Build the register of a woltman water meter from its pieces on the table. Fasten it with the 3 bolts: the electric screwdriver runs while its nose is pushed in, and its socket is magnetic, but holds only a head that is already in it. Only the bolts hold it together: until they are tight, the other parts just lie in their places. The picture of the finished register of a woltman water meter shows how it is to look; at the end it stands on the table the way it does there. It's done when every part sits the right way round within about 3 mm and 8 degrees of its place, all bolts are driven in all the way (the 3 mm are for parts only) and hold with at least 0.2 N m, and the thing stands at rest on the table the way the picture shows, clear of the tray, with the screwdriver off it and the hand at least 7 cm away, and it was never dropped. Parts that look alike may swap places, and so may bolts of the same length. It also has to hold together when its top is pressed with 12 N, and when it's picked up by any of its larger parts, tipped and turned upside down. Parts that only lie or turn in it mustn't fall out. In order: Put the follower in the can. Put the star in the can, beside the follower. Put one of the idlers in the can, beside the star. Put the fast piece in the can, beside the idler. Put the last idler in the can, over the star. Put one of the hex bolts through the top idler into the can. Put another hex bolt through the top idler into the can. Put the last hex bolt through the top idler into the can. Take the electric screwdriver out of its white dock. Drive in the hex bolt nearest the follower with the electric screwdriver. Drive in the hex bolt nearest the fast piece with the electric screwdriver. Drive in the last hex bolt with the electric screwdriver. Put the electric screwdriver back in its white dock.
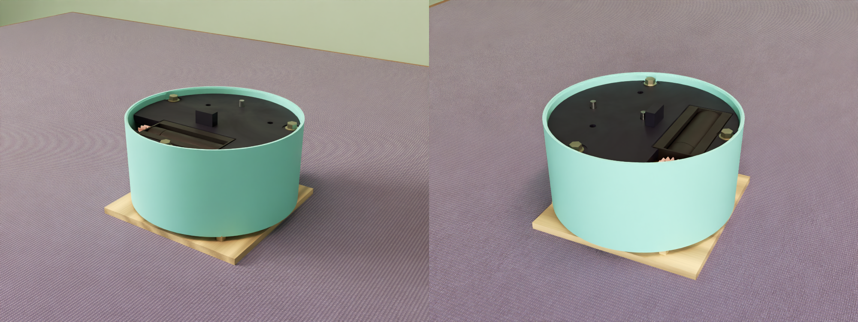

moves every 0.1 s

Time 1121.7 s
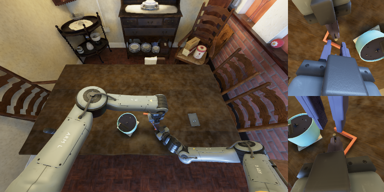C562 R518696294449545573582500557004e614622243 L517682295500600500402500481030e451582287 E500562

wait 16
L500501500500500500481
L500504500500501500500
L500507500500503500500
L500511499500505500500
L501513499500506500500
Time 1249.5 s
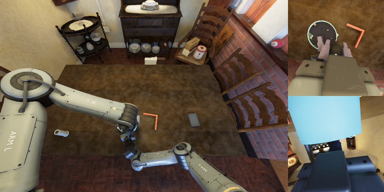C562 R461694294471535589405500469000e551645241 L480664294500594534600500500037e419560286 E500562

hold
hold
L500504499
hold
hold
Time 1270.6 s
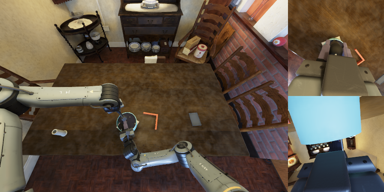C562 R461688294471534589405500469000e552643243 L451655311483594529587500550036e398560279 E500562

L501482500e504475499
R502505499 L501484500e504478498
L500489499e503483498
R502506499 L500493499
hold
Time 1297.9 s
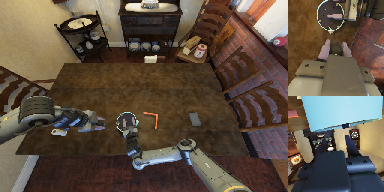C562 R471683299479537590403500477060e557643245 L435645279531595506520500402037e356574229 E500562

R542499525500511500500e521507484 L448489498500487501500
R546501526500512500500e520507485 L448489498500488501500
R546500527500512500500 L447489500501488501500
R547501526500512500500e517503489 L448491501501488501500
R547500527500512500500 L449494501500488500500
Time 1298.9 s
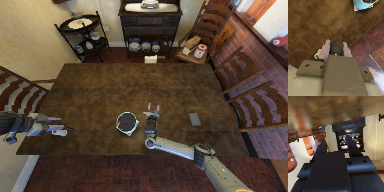C562 R521684328519537591402500521060e575644240 L377640279524595521562502422037e353562191 E500562

R529500516501507500500 L449508499501487499500
R520500511500506500500 L449509499501487499500
R511500506 L448509499501488499500
R503500503500501500500 L448508500501488499500
R501500501 L452507500501489499500
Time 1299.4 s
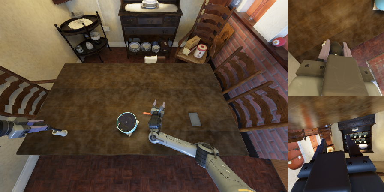C562 R531684334527536589404500529060e577643241 L349646278522593529579500439037e354562189 E500562

L458505499501490499500
L468504498501492500500
L478503500501494500500
L487501501500496500500
L495500500
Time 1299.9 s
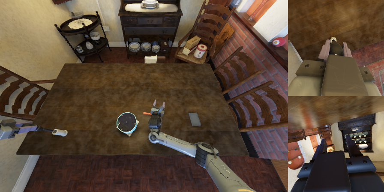C562 R531684334527536589404500529060e577643241 L333648278519593533587500450037e353563191 E500562

hold
hold
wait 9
L499500500
L499505500
L499511501
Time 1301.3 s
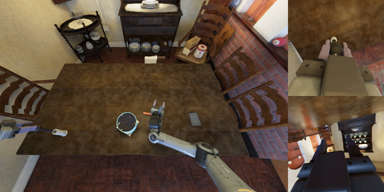C562 R531684334527536589404500529060e577643241 L333650278518593532587500450037e353563191 E500562

L499519502
L499525502
L500528501
L501529500
L500529499
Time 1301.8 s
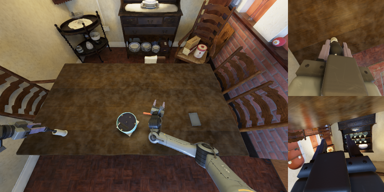C562 R531684334527536589404500529060e577643241 L333664278518593533587500450037e352565196 E500562

L499528500
L499525500
L500521499
L499515499500500500500
L499509500
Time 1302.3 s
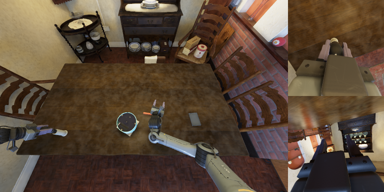C562 R530684334527536589404500529060e577643241 L332676278519593533587499450037e352568201 E500562

L500512500
L500514500
L501516500
L501517500
hold
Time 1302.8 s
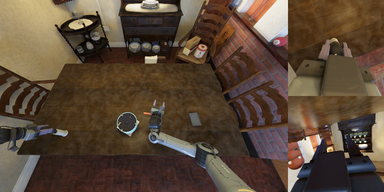C562 R530684334527536589404500529060e577643241 L332676278520592533587499450037e352569202 E500562

L502516500
L502515500
hold
hold
L502516500500500501526
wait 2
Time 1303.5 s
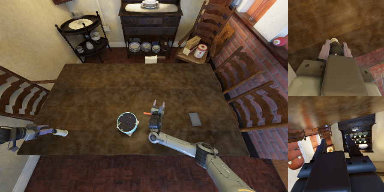C562 R530684334527536589404500529060e577643241 L332676278521592533587498450037e352569202 E500562

hold
hold
hold
hold
hold
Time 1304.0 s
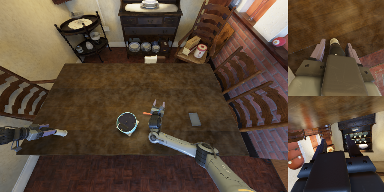C562 R530684334527536589404500529060e577643241 L332680278519593532587499450063e352570203 E500562

L501498500
L499495498
L498491497
L497486495e500497488
Re500501502 L496481493
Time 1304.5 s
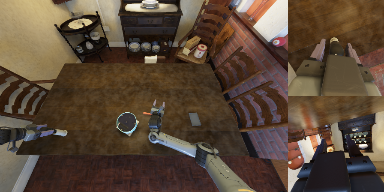C562 R531683334527536589404500529060e577643241 L332675277519593533587500450063e352568200 E500562

L495475490e501493483
Re499497500 L494472492
L496477491e502495485
Re499498500 L496480493
L497486494e501498491
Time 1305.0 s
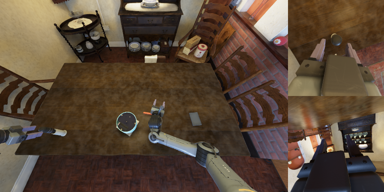C562 R531683334527536589404500529060e578643242 L329662272519593533587500450063e353562193 E500562

Re498496499 L497489497
Le500503496
Re499496500
L500501500e500503499
Re499497499
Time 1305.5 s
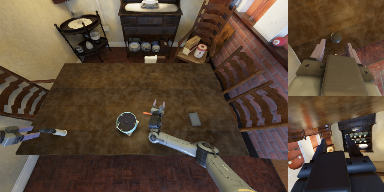C562 R531682334527536589404500529060e578643242 L328659271519592533587500451063e353562191 E500562

L501501499e500503499
Re499496499
Le500504499
Re499497500
hold
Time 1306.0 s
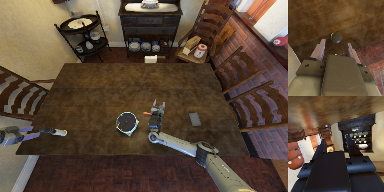C562 R530683334527536589404500529060e578643242 L329659271519593533587500450063e353562191 E500562

hold
hold
hold
hold
hold
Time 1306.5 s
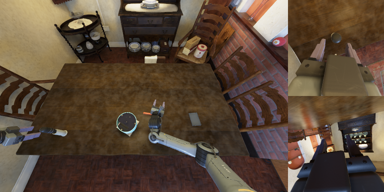C562 R531684334527536589404500529060e577643242 L329660271519593533587500450063e353563191 E500562

hold
hold
hold
hold
hold
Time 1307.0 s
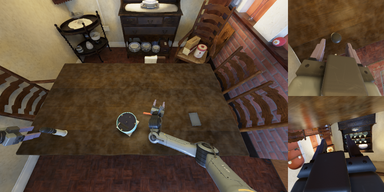C562 R531684334527536589404500529060e577643242 L329660271519593533587500450063e353563191 E500562

done
